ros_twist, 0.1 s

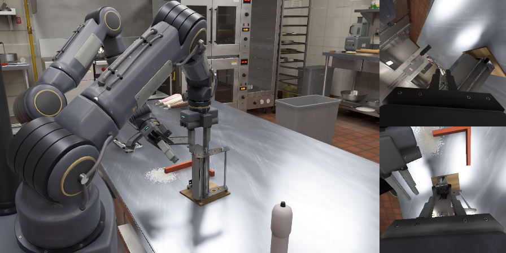R 494 116 160, 0 0 -100, 99 11 0, 42. L 408 126 139, 16 -90 -42, 67 41 -62, 13. Base. Camera 36 -744 529, 42 86 -30, 90 -45 0

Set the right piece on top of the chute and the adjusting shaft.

right_twist: {linear: {x: 0.002, y: 0.000, z: -0.007}, angular: {x: 0.00, y: 0.00, z: 0.00}}
right_gripper: {position: 0.032}
left_twist: {linear: {x: 0.000, y: 0.000, z: 0.000}, angular: {x: 0.00, y: 0.00, z: 0.00}}
left_gripper: {position: 0.013}
cmd_vel: {linear: {x: 0.000, y: 0.000}, angular: {z: 0.00}}
